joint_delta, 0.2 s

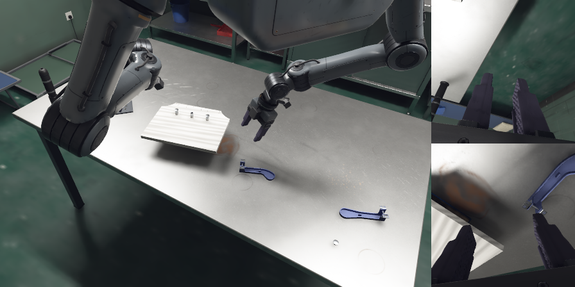R joints -10 33 -47 100 -20 -48 -24, 249 -111 157, 19 25 -95, -97 -9 -22, 70. L joints -4 36 -38 115 44 -90 51, 386 305 318, 27 33 -91, -76 65 0, 27. Torso joints 731. Base. Camera -474 406 900, 65 -33 -68, -45 -89 1

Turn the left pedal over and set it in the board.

R523564400495593598296500 B500500500
